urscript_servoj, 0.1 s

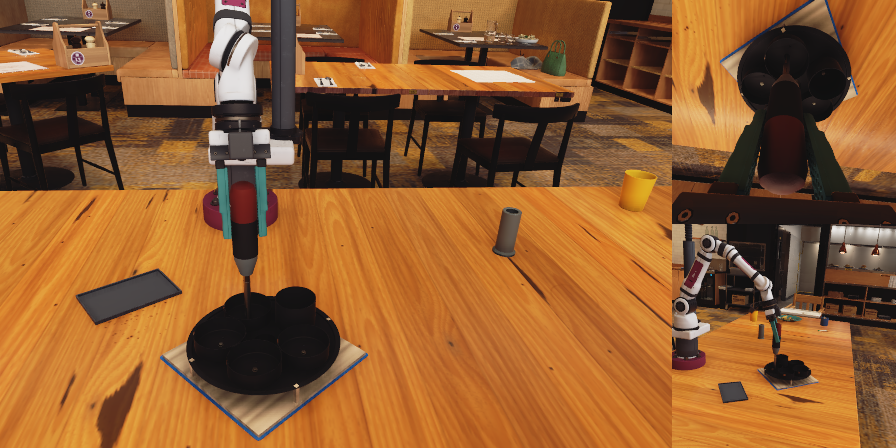R joints -3 19 109 -8 40 -15, 441 28 188, 32 4 -95, -11 99 0, 37. Camera 1101 59 519, -89 13 -44, 13 99 4
servoj([-0.0526, 0.3275, 1.8960, -0.1470, 0.6985, -0.2577])
rq_move(137)

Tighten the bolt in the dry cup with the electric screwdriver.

servoj([-0.0541, 0.3168, 1.8827, -0.1615, 0.7290, -0.2598])
rq_move(169)
